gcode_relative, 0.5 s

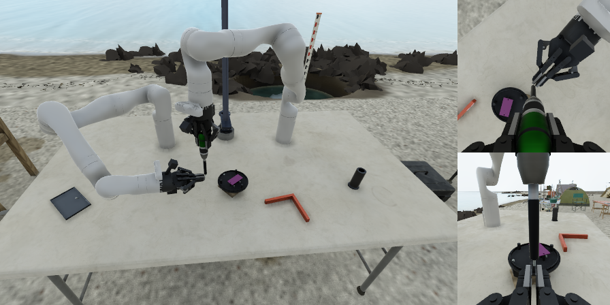R 460 -147 122, -25 95 -16, 97 26 0, 5. L 452 -118 290, 0 0 -100, -57 -82 0, 30. Camera 1085 -99 741, -78 9 -62, 9 100 2

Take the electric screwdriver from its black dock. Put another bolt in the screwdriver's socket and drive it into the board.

T1 G91 G1 X-14.8 Y22.2 Z-0.9 A-4.0 B-1.1 C0.0 S6.2
T2 G91 G1 X-22.4 Y84.4 Z-6.4 A-0.3 B0.1 C0.0 S0.5
